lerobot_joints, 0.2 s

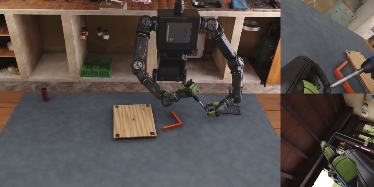R joints 51 12 -87 56 33 72 127, 458 79 290, -53 65 55, 85 40 34, 0, tips 65 95 80, 22 45 72, 5 44 73, -11 41 73, -29 45 71. L joints 21 39 -34 71 121 -52 -4, 474 154 80, -28 -92 -28, -95 22 21, 0, tips 18 -39 106, 19 -53 108, 7 -44 71, -10 -40 64, -21 -39 58. Torso joints 469. Base. Camera 1916 -252 1201, -82 0 -57, -1 100 1
{"right_j1.pos": 51.1, "right_j2.pos": 12.4, "right_j3.pos": -86.8, "right_j4.pos": 55.9, "right_j5.pos": 32.9, "right_j6.pos": 72.5, "right_j7.pos": 126.7, "right_grip.pos": 0, "right_thumb_x.pos": 65.2, "right_thumb_y.pos": 95.1, "right_thumb_z.pos": 79.9, "right_index_x.pos": 22.2, "right_index_y.pos": 45.0, "right_index_z.pos": 72.3, "right_middle_x.pos": 4.9, "right_middle_y.pos": 44.4, "right_middle_z.pos": 73.4, "right_ring_x.pos": -11.5, "right_ring_y.pos": 41.4, "right_ring_z.pos": 72.9, "right_little_x.pos": -28.9, "right_little_y.pos": 44.8, "right_little_z.pos": 71.0, "left_j1.pos": 21.5, "left_j2.pos": 38.5, "left_j3.pos": -34.3, "left_j4.pos": 71.0, "left_j5.pos": 120.8, "left_j6.pos": -52.4, "left_j7.pos": -4.1, "left_grip.pos": 0, "left_thumb_x.pos": 17.5, "left_thumb_y.pos": -39.3, "left_thumb_z.pos": 106.3, "left_index_x.pos": 19.0, "left_index_y.pos": -52.5, "left_index_z.pos": 107.9, "left_middle_x.pos": 6.5, "left_middle_y.pos": -43.6, "left_middle_z.pos": 71.4, "left_ring_x.pos": -9.9, "left_ring_y.pos": -40.2, "left_ring_z.pos": 63.5, "left_little_x.pos": -21.0, "left_little_y.pos": -39.1, "left_little_z.pos": 57.8, "t1.pos": 468.6, "forward.pos": 0.0, "left.pos": 0.0, "turn_left.pos": 0.0}

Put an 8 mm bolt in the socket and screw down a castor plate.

{"right_j1.pos": 51.1, "right_j2.pos": 12.3, "right_j3.pos": -86.8, "right_j4.pos": 55.9, "right_j5.pos": 32.9, "right_j6.pos": 72.5, "right_j7.pos": 126.7, "right_grip.pos": 0, "right_thumb_x.pos": 64.4, "right_thumb_y.pos": 95.4, "right_thumb_z.pos": 79.3, "right_index_x.pos": 22.3, "right_index_y.pos": 45.2, "right_index_z.pos": 68.1, "right_middle_x.pos": 5.1, "right_middle_y.pos": 45.4, "right_middle_z.pos": 69.0, "right_ring_x.pos": -11.5, "right_ring_y.pos": 41.4, "right_ring_z.pos": 68.2, "right_little_x.pos": -29.0, "right_little_y.pos": 44.9, "right_little_z.pos": 69.9, "left_j1.pos": 21.3, "left_j2.pos": 38.5, "left_j3.pos": -34.3, "left_j4.pos": 71.3, "left_j5.pos": 120.5, "left_j6.pos": -52.0, "left_j7.pos": -4.1, "left_grip.pos": 0, "left_thumb_x.pos": 17.7, "left_thumb_y.pos": -39.7, "left_thumb_z.pos": 105.7, "left_index_x.pos": 19.1, "left_index_y.pos": -51.7, "left_index_z.pos": 107.6, "left_middle_x.pos": 6.4, "left_middle_y.pos": -43.8, "left_middle_z.pos": 70.8, "left_ring_x.pos": -9.9, "left_ring_y.pos": -40.2, "left_ring_z.pos": 63.4, "left_little_x.pos": -20.6, "left_little_y.pos": -39.2, "left_little_z.pos": 58.0, "t1.pos": 468.6, "forward.pos": -0.1, "left.pos": 0.0, "turn_left.pos": 0.0}
